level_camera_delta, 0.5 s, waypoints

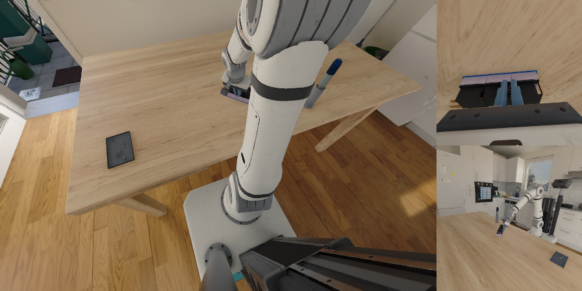R 93 484 576, 18 93 32, -88 0 47, 6. Base. Camera 1290, 0 86 51, 100 0 0

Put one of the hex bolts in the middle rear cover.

R500504500500500500499 B500500500
